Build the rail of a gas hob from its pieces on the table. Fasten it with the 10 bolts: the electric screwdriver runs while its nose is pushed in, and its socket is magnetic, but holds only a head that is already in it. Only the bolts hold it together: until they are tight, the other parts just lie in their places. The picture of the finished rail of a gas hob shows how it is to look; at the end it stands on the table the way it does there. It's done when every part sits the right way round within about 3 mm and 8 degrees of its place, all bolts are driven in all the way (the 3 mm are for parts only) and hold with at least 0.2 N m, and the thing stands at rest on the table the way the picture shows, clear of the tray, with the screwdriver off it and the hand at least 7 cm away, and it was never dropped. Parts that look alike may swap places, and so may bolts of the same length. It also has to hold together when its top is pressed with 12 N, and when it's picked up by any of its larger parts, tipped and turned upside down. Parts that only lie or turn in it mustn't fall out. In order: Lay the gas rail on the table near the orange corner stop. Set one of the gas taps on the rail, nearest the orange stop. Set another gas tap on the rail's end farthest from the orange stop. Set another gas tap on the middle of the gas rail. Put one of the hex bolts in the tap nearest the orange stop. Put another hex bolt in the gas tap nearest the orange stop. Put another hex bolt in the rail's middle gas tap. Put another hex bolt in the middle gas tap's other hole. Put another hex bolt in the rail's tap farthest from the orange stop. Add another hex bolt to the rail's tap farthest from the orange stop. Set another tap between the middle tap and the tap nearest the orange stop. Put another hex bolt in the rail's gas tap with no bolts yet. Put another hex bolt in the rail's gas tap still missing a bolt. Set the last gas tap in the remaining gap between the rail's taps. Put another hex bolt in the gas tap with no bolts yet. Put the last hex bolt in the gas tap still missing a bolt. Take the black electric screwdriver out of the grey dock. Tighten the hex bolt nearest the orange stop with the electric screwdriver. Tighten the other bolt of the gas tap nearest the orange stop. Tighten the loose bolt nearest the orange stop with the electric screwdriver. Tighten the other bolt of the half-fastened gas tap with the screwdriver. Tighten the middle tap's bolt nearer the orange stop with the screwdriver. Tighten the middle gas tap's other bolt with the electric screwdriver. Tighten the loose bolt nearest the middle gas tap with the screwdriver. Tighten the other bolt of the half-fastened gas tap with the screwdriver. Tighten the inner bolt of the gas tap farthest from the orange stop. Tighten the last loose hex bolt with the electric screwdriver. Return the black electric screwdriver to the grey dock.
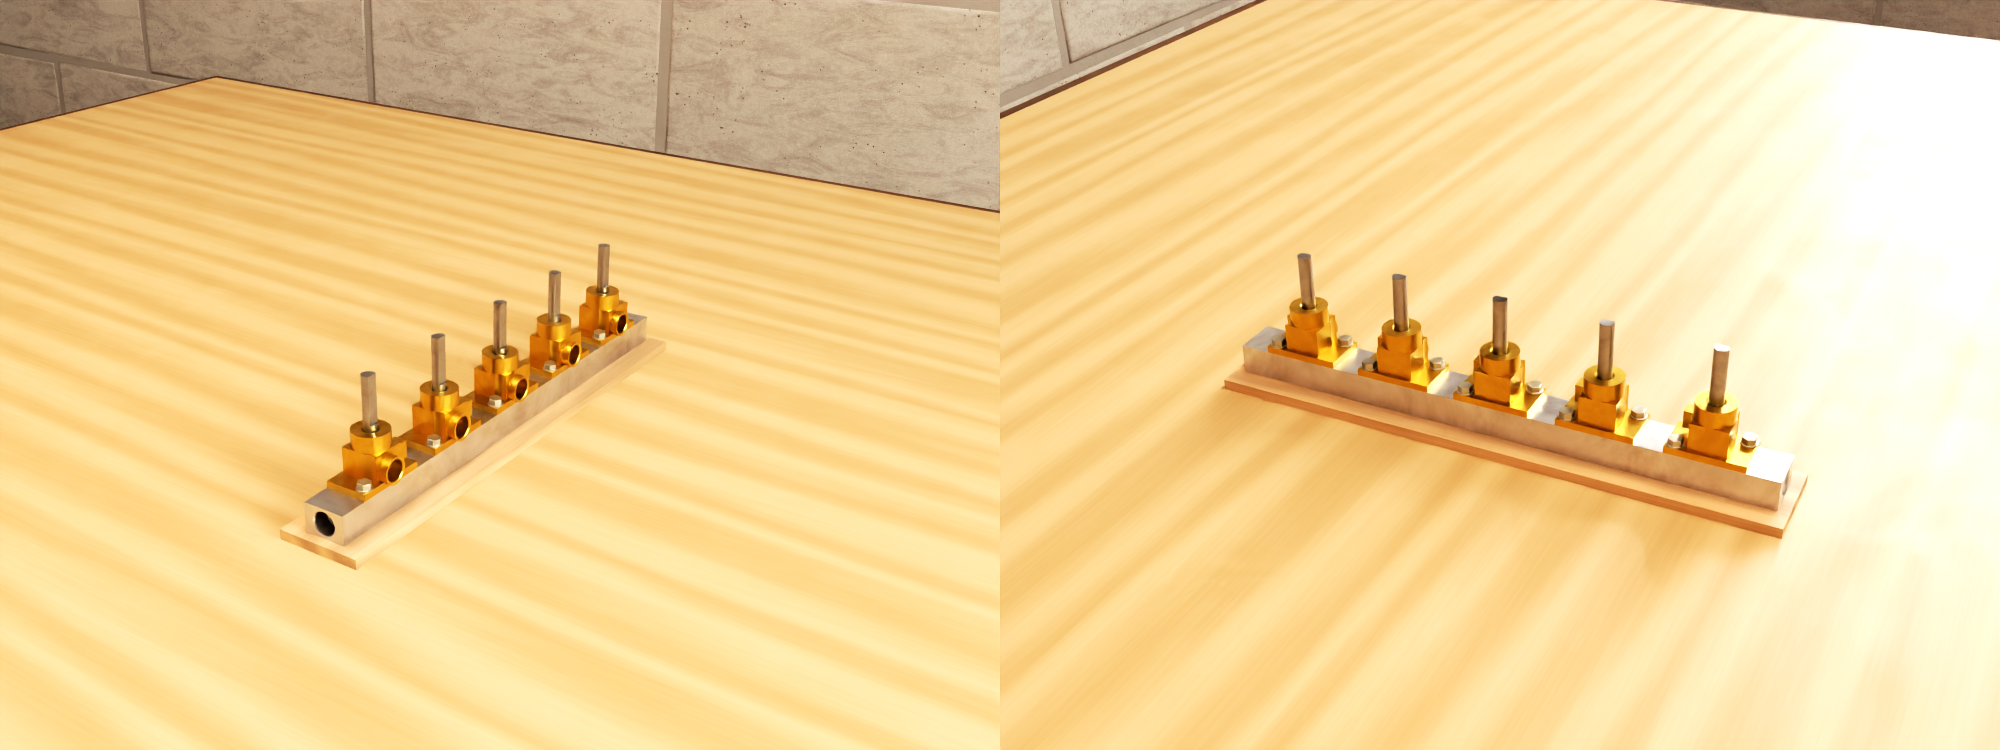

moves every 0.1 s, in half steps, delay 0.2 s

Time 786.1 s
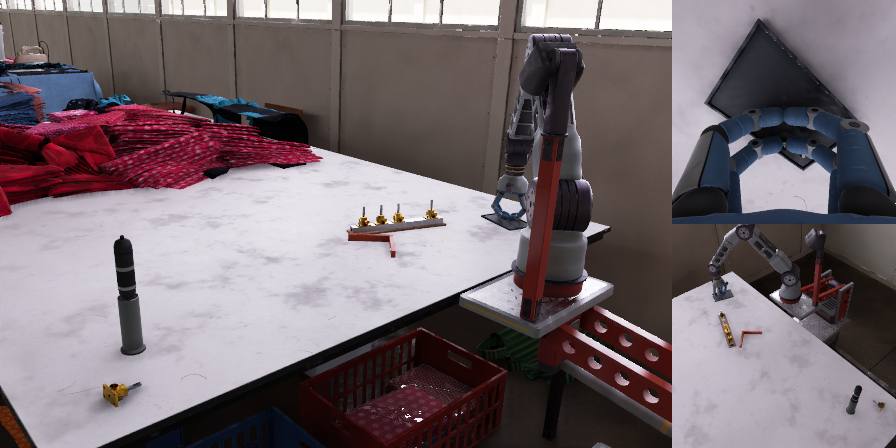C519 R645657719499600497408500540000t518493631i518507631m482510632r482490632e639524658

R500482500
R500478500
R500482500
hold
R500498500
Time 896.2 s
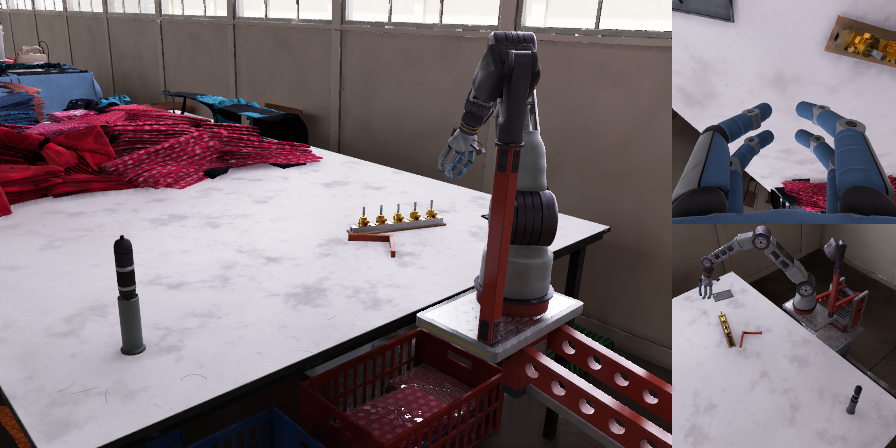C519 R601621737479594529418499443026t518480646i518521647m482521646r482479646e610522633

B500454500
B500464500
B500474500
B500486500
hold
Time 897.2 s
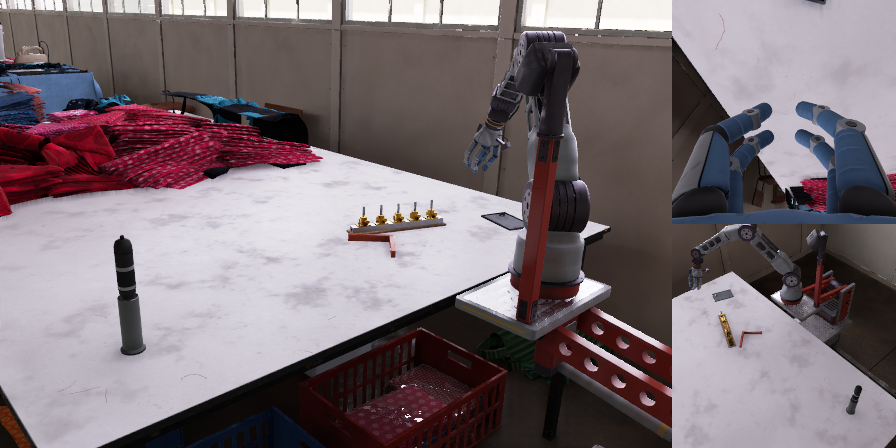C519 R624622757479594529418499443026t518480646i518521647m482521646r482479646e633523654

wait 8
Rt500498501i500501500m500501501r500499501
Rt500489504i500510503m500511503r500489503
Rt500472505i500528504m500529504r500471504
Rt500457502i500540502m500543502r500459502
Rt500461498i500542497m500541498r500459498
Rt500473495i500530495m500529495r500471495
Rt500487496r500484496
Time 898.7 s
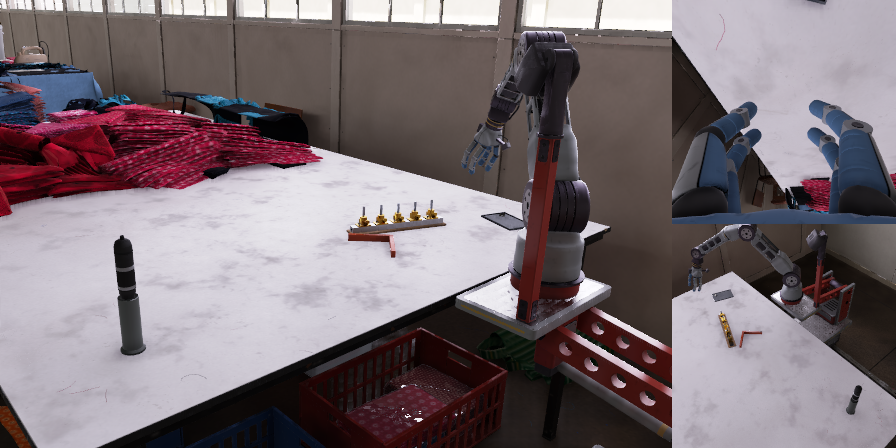C519 R624622757479594529418499443074t518454651i518544651m482545651r482455651e633523654

Rm500506498
hold
hold
hold
R502504496498506502500t500506500i500497500m500497500r500503500
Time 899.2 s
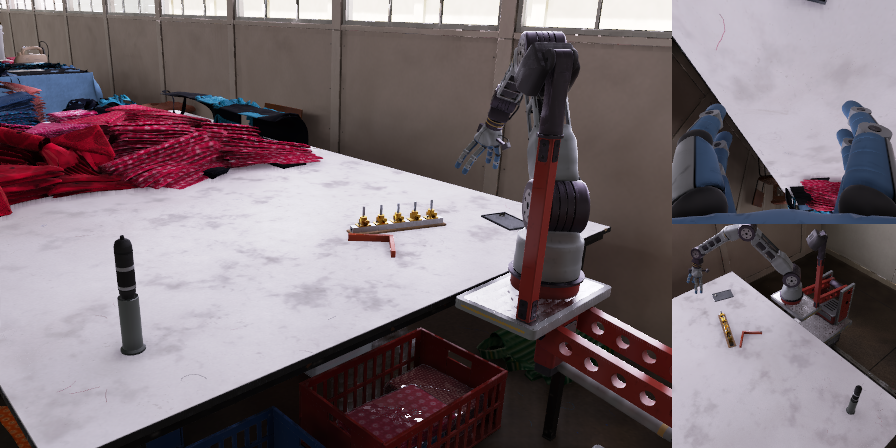C519 R624622757479594529418499443126t518426647i518574647m482574647r482426647e633523654

R506512484494520504500t500510500i500493500m500494500r500507500
R509520472488536508500t500512500i500490500m500491500r500510500
R511524464484550510500t500510500i500490500m500490500r500510500
R511526460480564512500t500507500i500490500m500489500r500510500
R511528458476576515500t500505500i500489500m500489500r500511500
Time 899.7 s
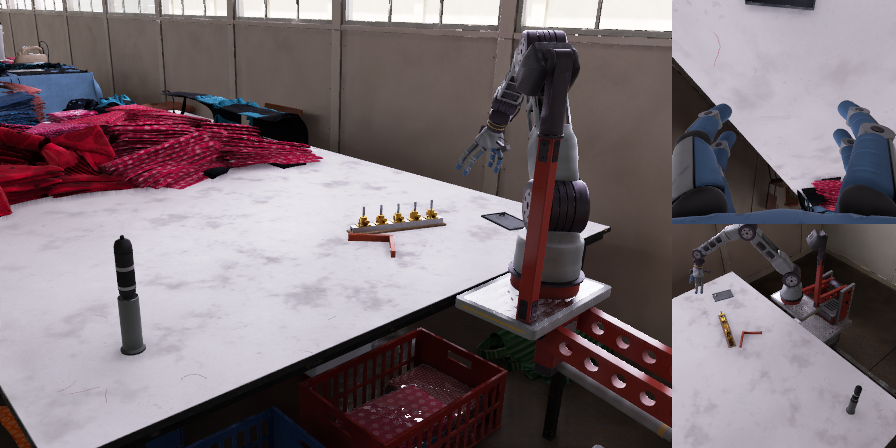C519 R625624754480594527410494456116t518435647i518567647m482568647r482432647e633522653

R509528460474584517500t500504500i500489500m500489500r500511500
R507526464476588515500t500505500i500489500m500489500r500511500
R507524468476590513500t500506500i500489498m500489499r500511499
R509524472476590511500t500507500i500488494m500489495r500511495
R509524474478590511500t500508500i500488490m500489491r500512491
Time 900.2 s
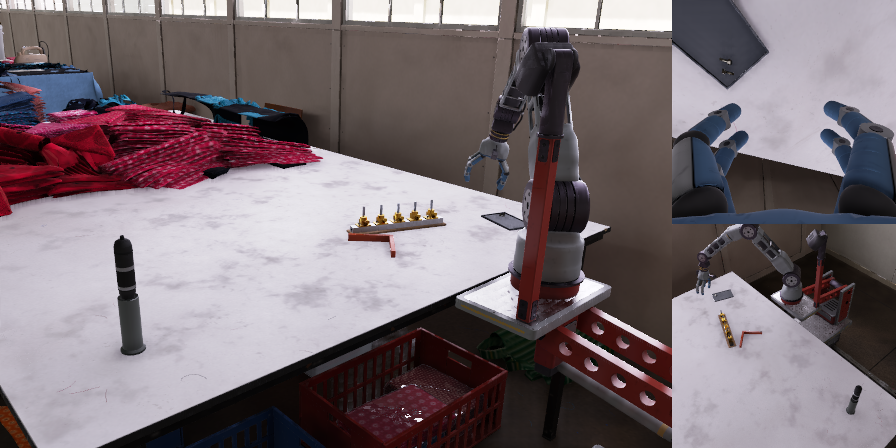C519 R628631743484597521406479527090t518445647i518551647m482552647r482448647e633520650

R509524476480592508500t500508498i500489487m500489487r500511487
R511526478480592506500t500508495i500490489m500489488r500510488
R513528478480592504500t500508491i500490493m500490492r500510492
R517532478482590502500t500509488i500490497m500490496r500510496
R519538478484588502500t500510488i500490499m500491499r500510499
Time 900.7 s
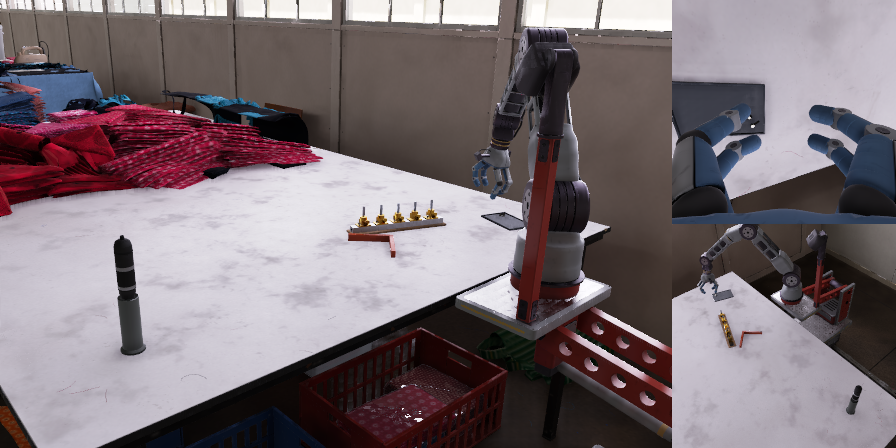C519 R630638736490599513461484591060t518457645i518533633m482533634r482467634e633521652

R518542482486582500500t500510493i500490500m500490500r500511500
R514542490490570500500t500508497i500490500m500489500r500511500
R508540496492552498500t500507499i500495500m500495500r500505500
R506534498494534498500t500506500i500495500m500495500r500505500
R502524500498518500500t500506500i500498500
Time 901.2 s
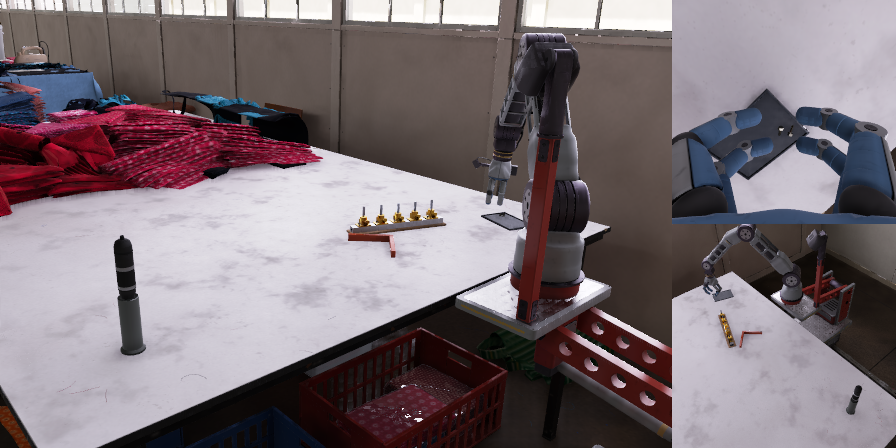C519 R634648730495600505536497593031t518472631i518519631m482519631r482481631e634524656

R502516502500508500500t500506500r500502500
R500510502t500506500
Rt500506500
R500502500t500501500i500499500m500499500r500501500
Rt500502498i500495498m500495498r500504498
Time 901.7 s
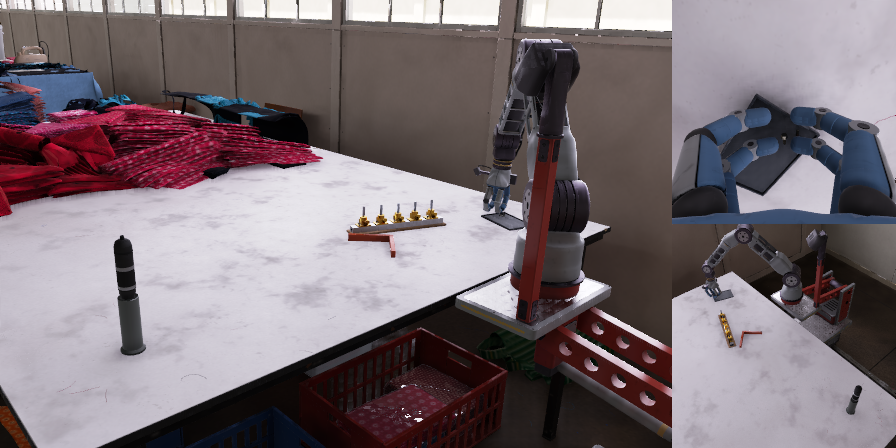C519 R635654730496600503551499586018t518481631i518514631m482514631r482486631e634528659

Rt500504497i500492496m500492496r500508496
Rt500503500i500501500m500501500r500499500
hold
hold
hold
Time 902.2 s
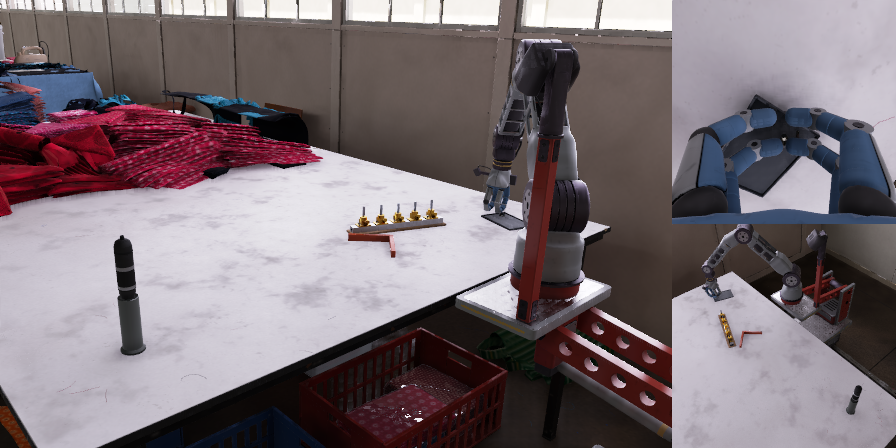C519 R635654730496600503551499586007t518486629i518509628m482509628r482491628e634528659

hold
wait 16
R500504500
R500510498
R500512498
R500512498
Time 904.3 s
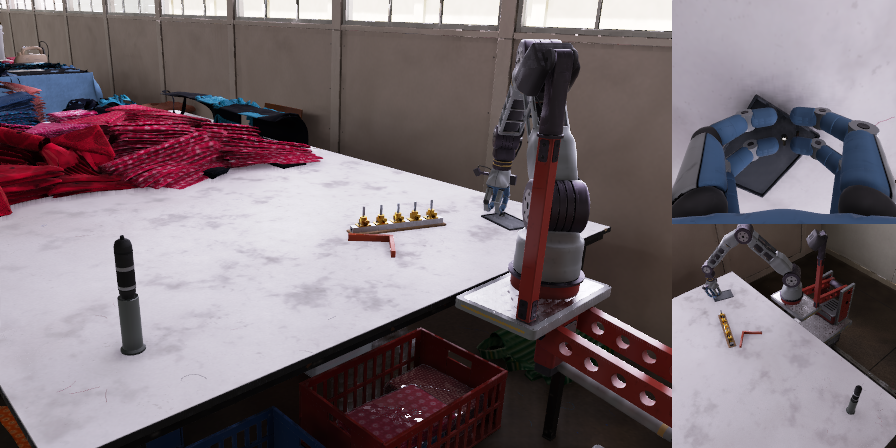C519 R635655730496600503551499586012t518486631i518514630m482514630r482486630e634528660

R500508500
hold
hold
hold
hold
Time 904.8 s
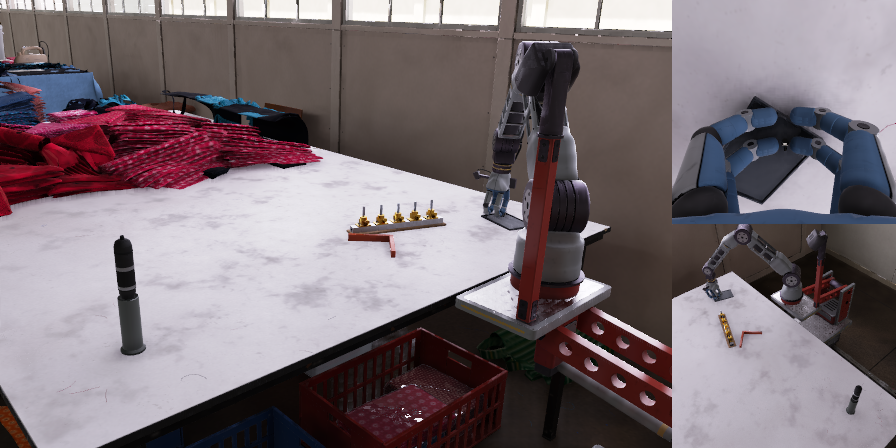C519 R635657730496600503551499586012t518486631i518514630m482514630r482486630e634529661

hold
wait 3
Rt500504500i500497500m500496500r500504500
Rt500505500i500495500m500495500r500505500
hold
Rt500504500i500495500m500495500r500505500
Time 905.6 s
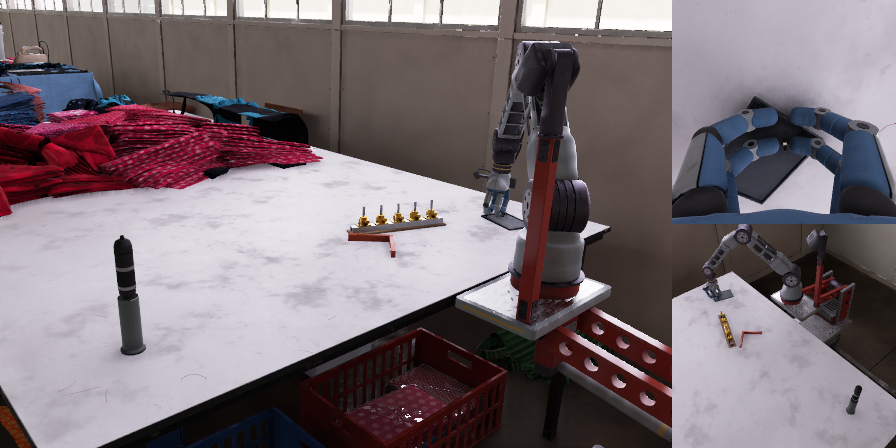C519 R635657730496600503551499586009t518488631i518513630m482513631r482487630e634529661

Rt500503500i500495500m500495500r500505500
Rt500503500i500495500m500500499r500500499
Ri500498500m500498499r500502499
Rt500500499i500499499m500496498r500504498
R500496500
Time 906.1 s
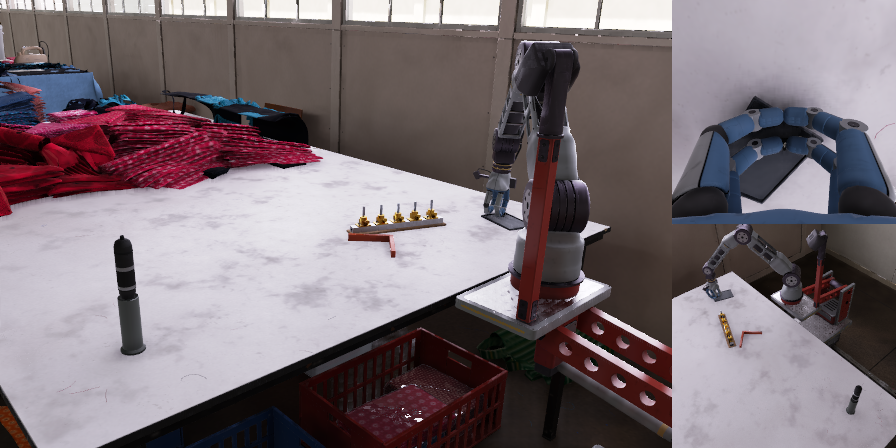C519 R635657730496600503551499586000t518493631i518507631m482510631r482490631e634529661

R500490500
R500482500
R500478500
R500482500
R500492500
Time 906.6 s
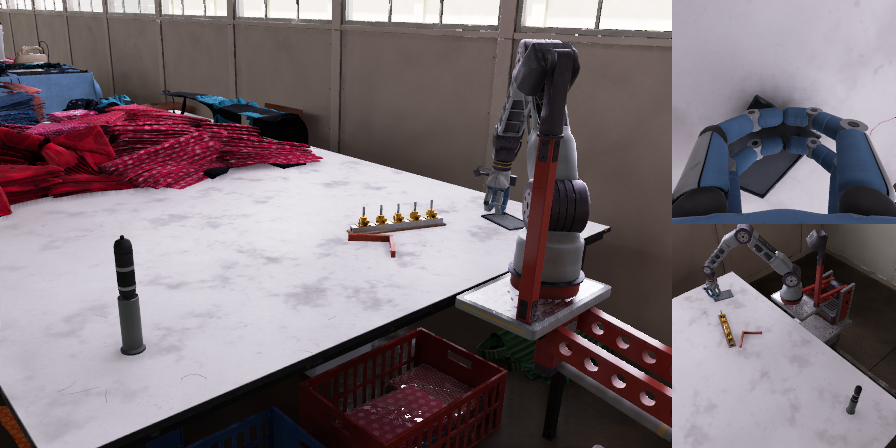C519 R635654730496600503551499586000t518492630i518507630m482510632r482490632e634528660

hold
hold
hold
hold
hold
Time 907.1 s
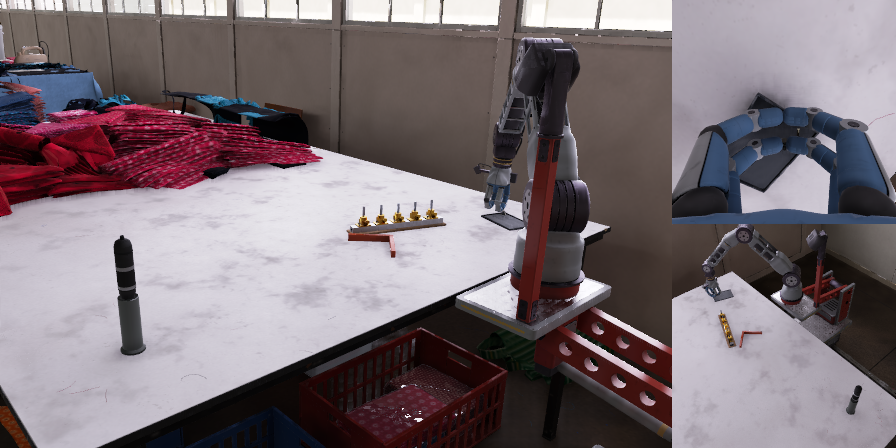C519 R635653730496600503551499586000t518492630i518507630m482510632r482490632e634527658

hold
Rm500497498
Rr500503498
hold
hold
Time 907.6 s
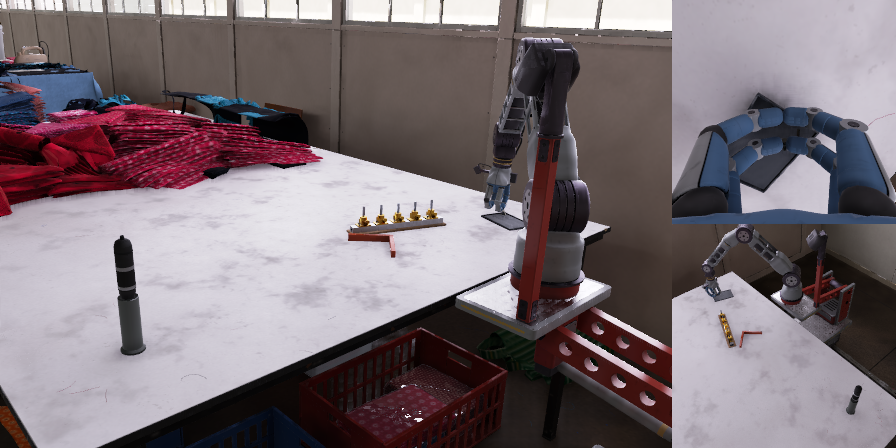C519 R635653730496600503551499586000t518492630i518507630m482509632r482491632e634527658

hold
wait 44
R488496496498498502500
R472490491496494506500
R460486485492488512500
R452484481490484516500
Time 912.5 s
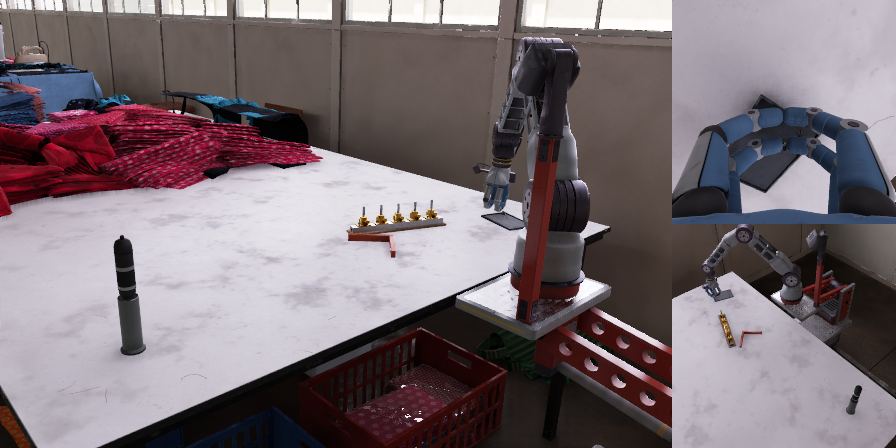C519 R633652730495600502550501586000t518492630i518507630m482509631r482491631e634527658

R446482481488482518500
R441478479487478522500
R445478479487478526500
R450480481489478528500
R452480483489478528500
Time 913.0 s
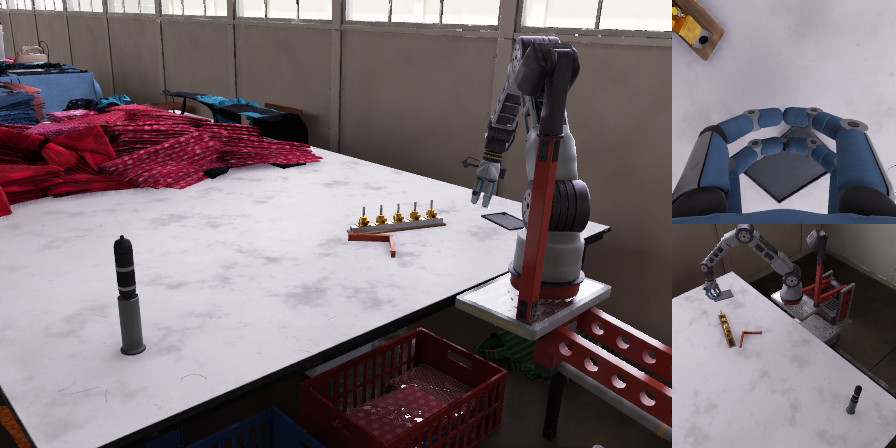C519 R619647724479597490534516593000t518492630i518507630m482509631r482491631e631526658

R454480483489478528500
R456480483491478530500
R458482483493480530500
R460482485493480530500
R462480485493480530500
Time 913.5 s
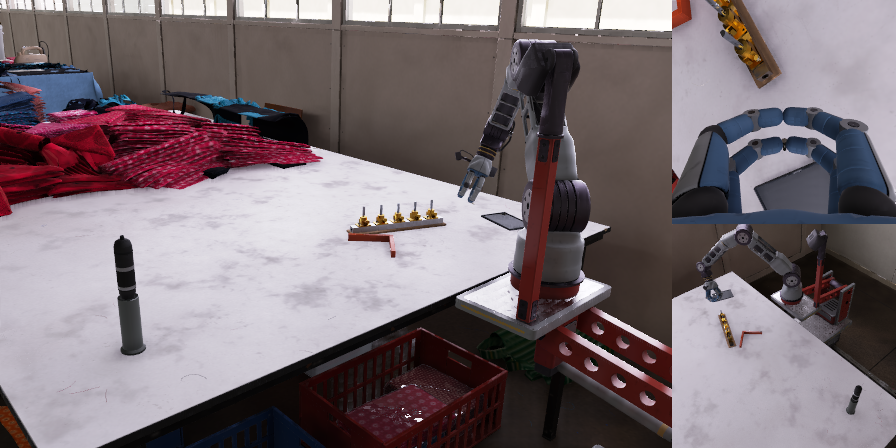C519 R606641719459588475508531595000t518492630i518507630m482509631r482491631e631528660

R464482485493482532500
R464482485495482532500
R464484485497482534500
R464484483497484534500
R464484485497486534500
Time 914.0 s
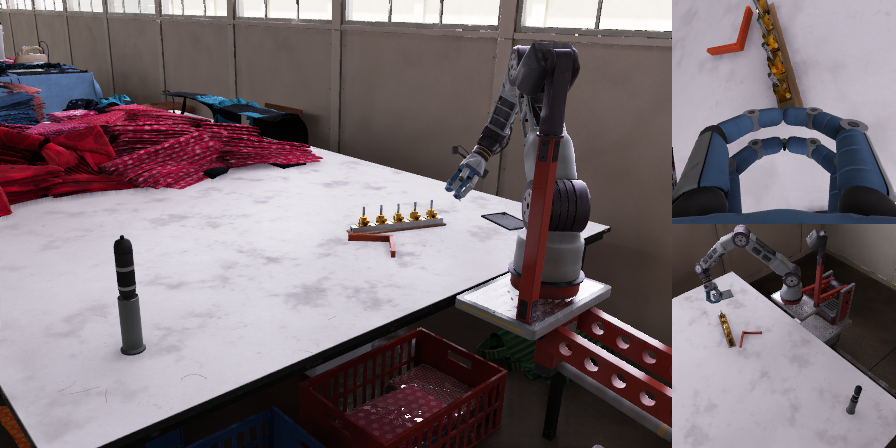C519 R595636714441572462482534592000t518492630i518507630m482509631r482491631e631532664

R464482487497486534500
R462482487497486534500
R462484485499488534500
R460484485501490536500
R460484485499490536500
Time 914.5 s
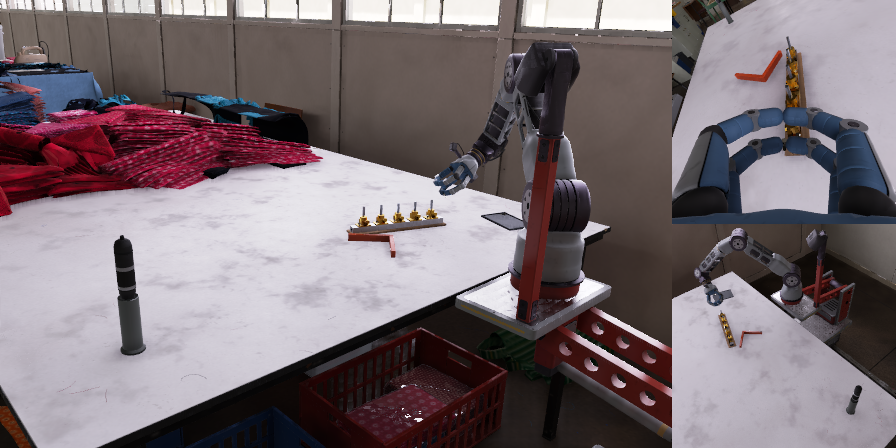C519 R585630710428550452460527588000t518492630i518507630m482509631r482491631e630537668

R456484485499492536500
R452486483501492536500
R452502481501494536500
R454526483501496534500
R468546489501496526500
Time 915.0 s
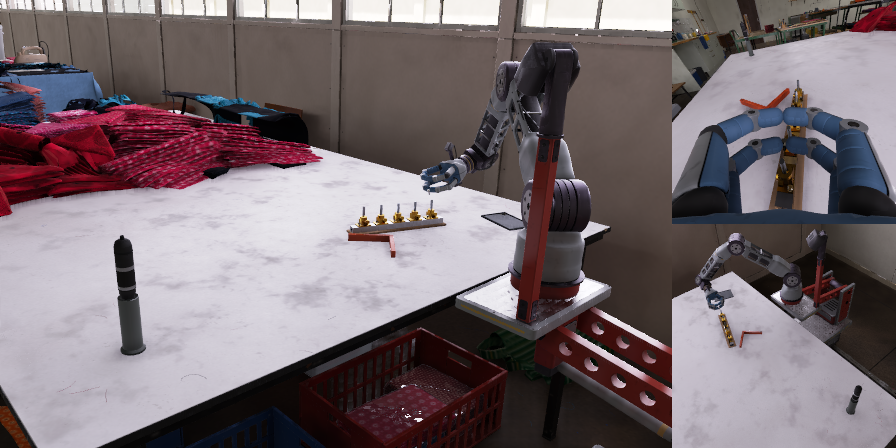C519 R573626706420525445446510584000t518492630i518507630m482509631r482491631e627543673

R486554494500498514500
R500548500
R502534500
R500520500
R500512500
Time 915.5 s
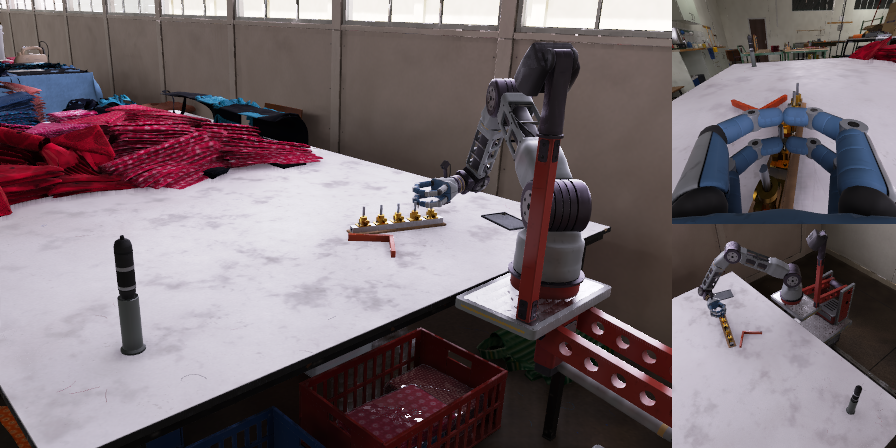C519 R567637704418512444443502582000t518492630i518507630m482509631r482491631e623555680

R500508500
R500506500
hold
hold
hold
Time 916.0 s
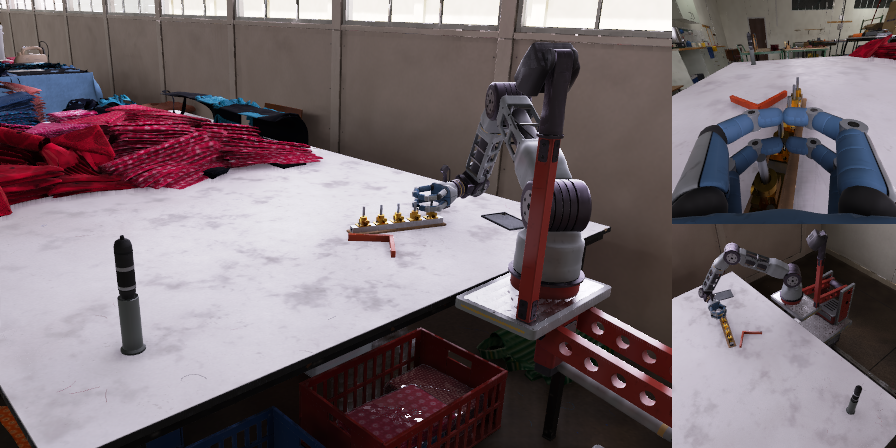C519 R567640703418513444444502583000t518492630i518507630m482509631r482491631e623557681

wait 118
R500504500
R500508500
R500512500
R500512500
R500508500
R500506500
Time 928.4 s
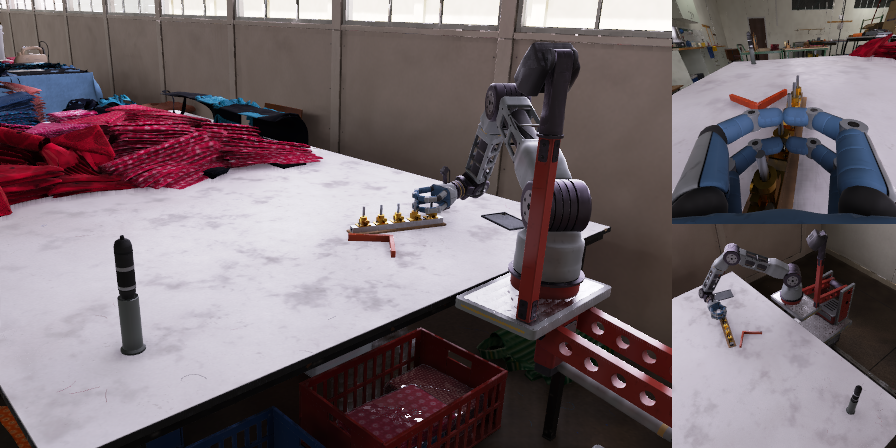C519 R567641703418513444444502583000t518492630i518507630m482509631r482491631e623558681

hold
R502504500
R502504500
hold
hold
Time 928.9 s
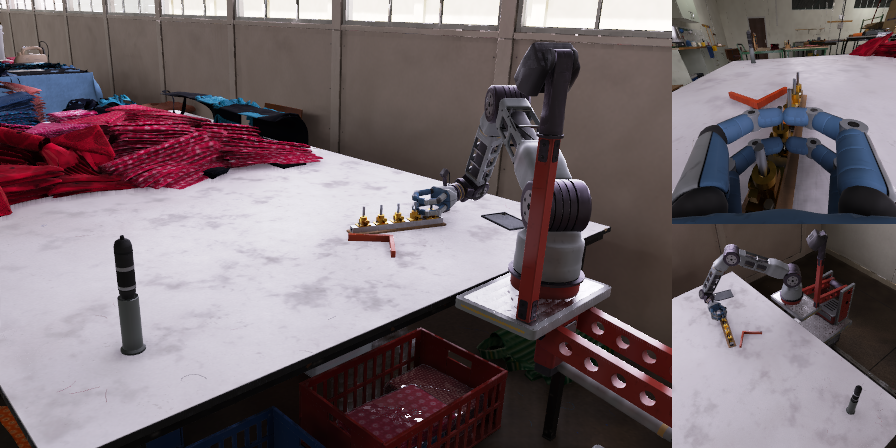C519 R567643703418513444444502583000t518492630i518507630m482509631r482491631e623560682

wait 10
R500502500
R500504500
R500504500
hold
hold
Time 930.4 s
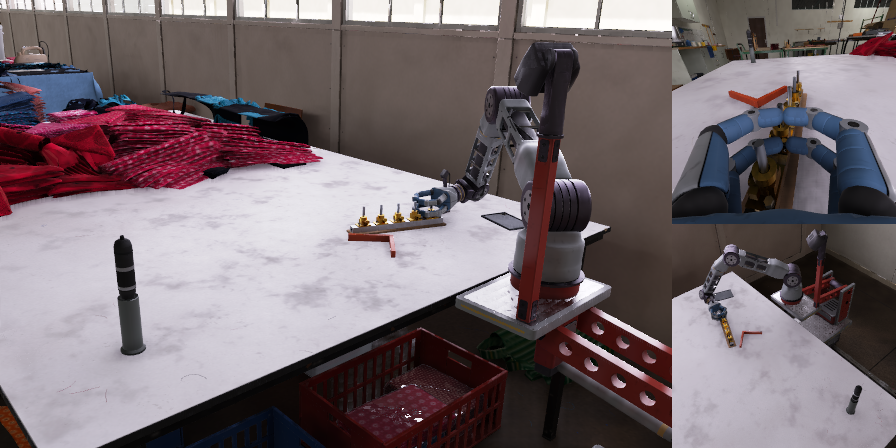C519 R567644703418513444444502583000t518492630i518507630m482509631r482491631e623560682

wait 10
R500502500
R500502500502500502500
hold
hold
hold
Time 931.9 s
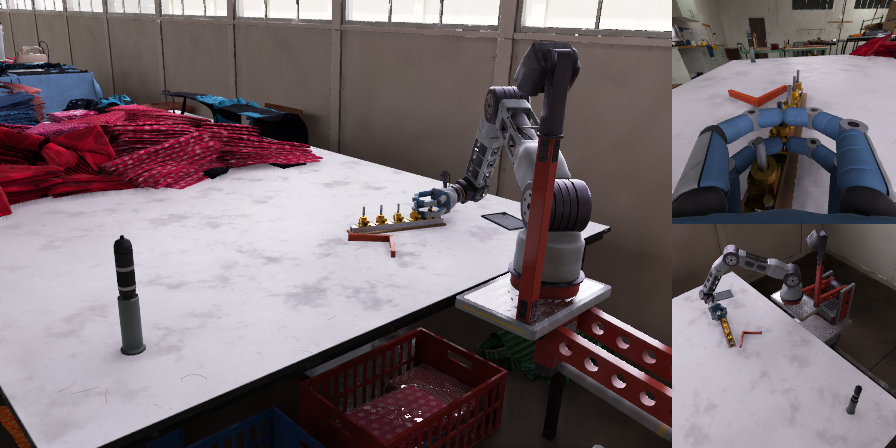C519 R567644703418513444444501583000t518492630i518507630m482509631r482491631e623560682

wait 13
R500502500
R500504500
R498506500
R500506500500500498500
R500506500i500500499
Rt500498500i500502500m500499499r500501499
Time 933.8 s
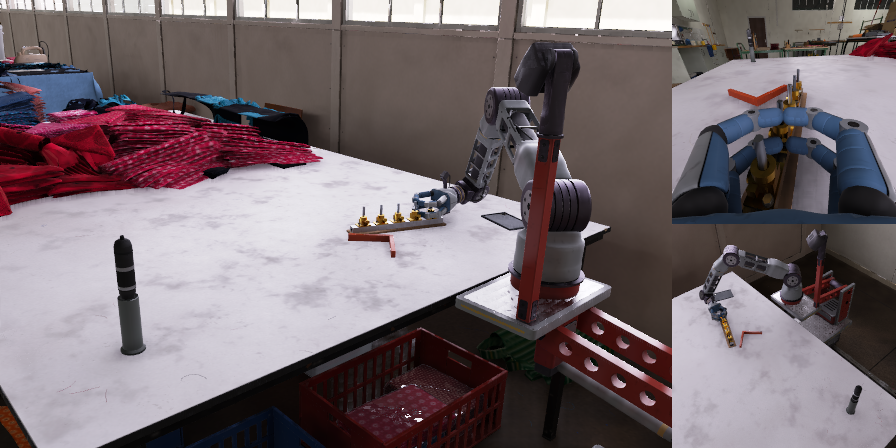C519 R567645703418512444444500583000t518492630i518507630m482509631r482491631e623561683

Rt500497500i500504500m500501499r500499499
Rt500496500i500505501m500502499r500498499
hold
Rm500502500
R500496500
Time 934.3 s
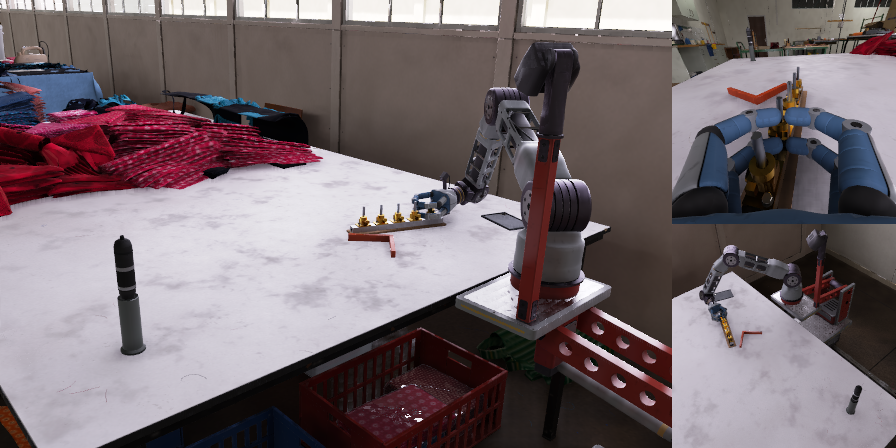C519 R567646703418513444444501583004t518490630i518510630m482510630r482490630e623561683

R500488500
R500476500
R502464500
R502454500
R500446500
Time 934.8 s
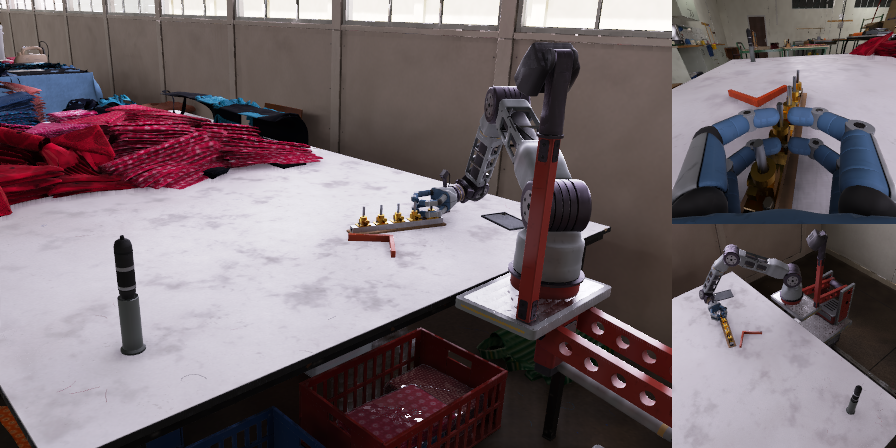C519 R567643703418513444444501583007t518488630i518512630m482512630r482489630e623559682

R500448500
R500456500
R500470500
hold
hold
